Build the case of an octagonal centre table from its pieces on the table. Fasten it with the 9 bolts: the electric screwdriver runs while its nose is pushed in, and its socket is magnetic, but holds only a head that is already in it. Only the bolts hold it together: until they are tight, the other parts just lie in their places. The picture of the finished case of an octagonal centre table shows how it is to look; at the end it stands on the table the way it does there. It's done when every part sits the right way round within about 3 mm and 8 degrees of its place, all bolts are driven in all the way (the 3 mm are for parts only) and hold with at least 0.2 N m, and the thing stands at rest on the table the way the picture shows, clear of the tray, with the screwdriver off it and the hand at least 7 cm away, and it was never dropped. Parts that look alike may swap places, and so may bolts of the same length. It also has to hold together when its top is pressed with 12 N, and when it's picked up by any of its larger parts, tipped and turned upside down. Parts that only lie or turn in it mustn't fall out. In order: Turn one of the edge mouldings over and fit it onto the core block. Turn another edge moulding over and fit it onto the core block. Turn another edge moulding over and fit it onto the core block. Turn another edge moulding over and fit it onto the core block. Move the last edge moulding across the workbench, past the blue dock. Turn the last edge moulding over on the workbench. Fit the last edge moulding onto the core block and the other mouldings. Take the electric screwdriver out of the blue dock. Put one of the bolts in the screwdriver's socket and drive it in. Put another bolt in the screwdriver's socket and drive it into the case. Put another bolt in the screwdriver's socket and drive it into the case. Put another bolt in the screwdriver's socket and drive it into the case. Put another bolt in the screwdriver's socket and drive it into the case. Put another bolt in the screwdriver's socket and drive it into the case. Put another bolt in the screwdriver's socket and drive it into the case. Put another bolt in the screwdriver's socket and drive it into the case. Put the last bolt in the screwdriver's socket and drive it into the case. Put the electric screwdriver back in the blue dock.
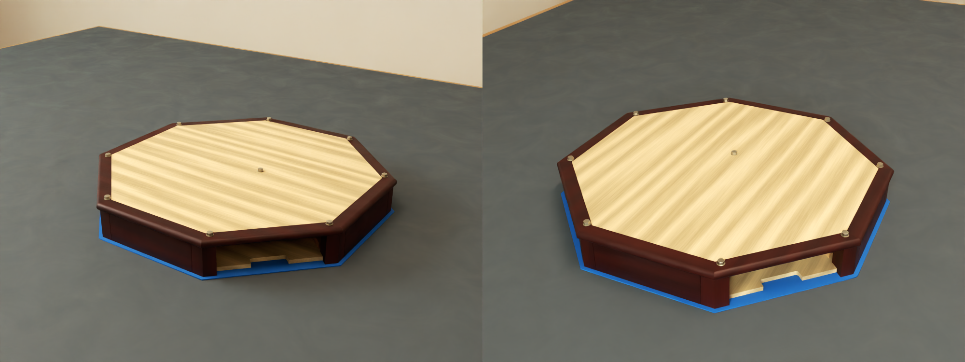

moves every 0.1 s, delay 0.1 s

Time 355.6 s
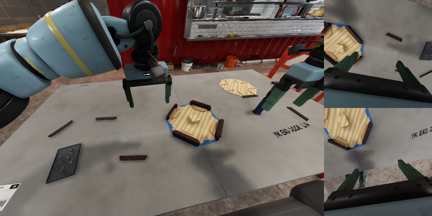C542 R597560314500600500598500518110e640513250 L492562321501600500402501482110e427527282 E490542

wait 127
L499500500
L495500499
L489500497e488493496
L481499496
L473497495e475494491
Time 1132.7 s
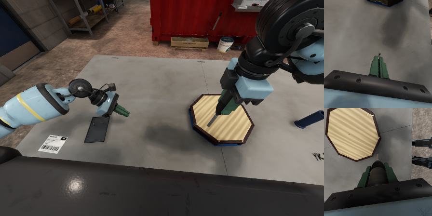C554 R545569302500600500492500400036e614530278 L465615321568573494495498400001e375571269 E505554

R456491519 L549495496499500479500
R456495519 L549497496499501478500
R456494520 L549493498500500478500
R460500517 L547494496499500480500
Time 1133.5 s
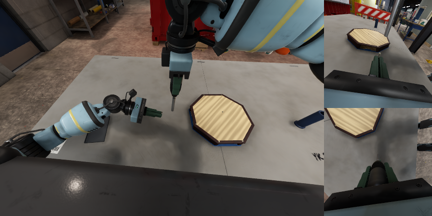C554 R511566316500600500492500400036e582524292 L504610318597522492493499400001e395597270 E505554

R495504502 L512499498500500494500
R498501500 L506500499
hold
L500500500
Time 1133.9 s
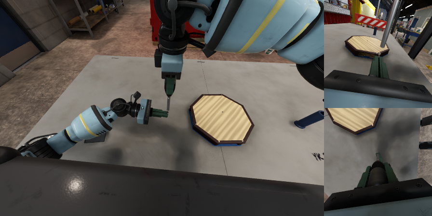C554 R509567317500600501492501400036e581525292 L509609318599514493493500400001e398600269 E505554

hold
hold
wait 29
R500501500
R500505501
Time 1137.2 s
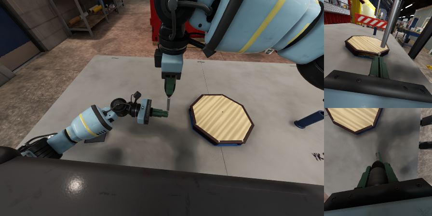C554 R509568317500600501492501400036e581525292 L509609318599515493493499400001e398600269 E505554

R501508502
R501507502
R500506500 L500499500
R500504499
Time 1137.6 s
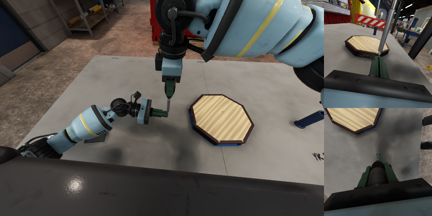C554 R509571317500600501492501400036e581527293 L509609318599515493493499400001e398600269 E505554

R500502499
hold
R500500500
hold
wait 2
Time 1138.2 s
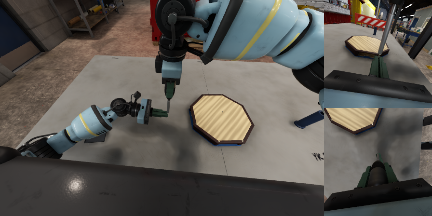C554 R509572317500600501492500400036e582527293 L509609318599515493493499400001e398600269 E505554

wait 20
R500500500500503500500
R500500500500516500500
R500500499500529500500
R500500499500536500500
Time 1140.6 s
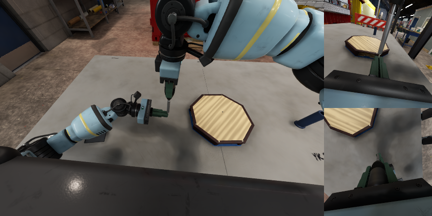C554 R509572317500600500468500405036e582527293 L509609318599515493493499400001e398600269 E505554

R500500499500532500500
R500500500500505500500
R500499500500477500500
R500499500500464500500
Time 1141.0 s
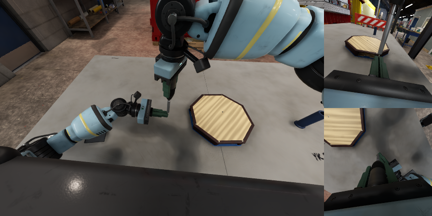C554 R509572317500600501460501408036e582527293 L509609318599515493493499400001e398600269 E505554

R500500500500462500500
R500500500500461500500
R500500500500461500500
R499499500500462500500
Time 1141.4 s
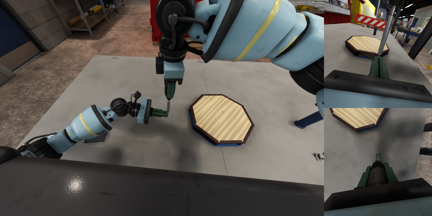C554 R509572317500600501518501402036e582529293 L509609318599515493493500400001e398600269 E505554

R499499500500472500500
R500499500500501500500
R500500500500527500500
R500500499500536500500
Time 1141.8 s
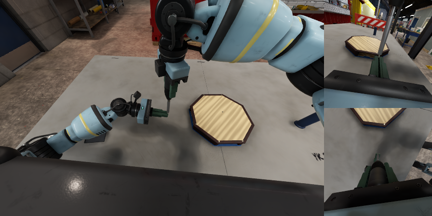C554 R509573317500600500521500402036e581530293 L509609318599515493493499400001e398600269 E505554

R500500499500532500500
R500499500500518500500
hold
R500500500
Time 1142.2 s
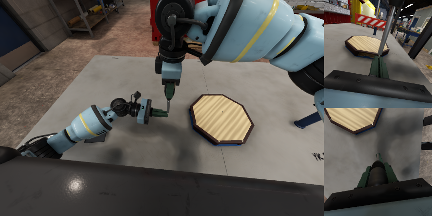C554 R509573317500600501491501400036e581529293 L509609318599515493493499400001e398600269 E505554

hold
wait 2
Re499512502
hold
hold
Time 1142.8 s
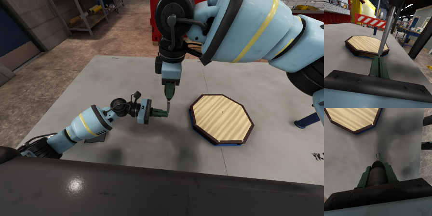C554 R509573317500600501492501400036e581532294 L509609318599515493493499400001e398600269 E505554

hold
hold
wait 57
L500500500500500500514
L500500500500500500505
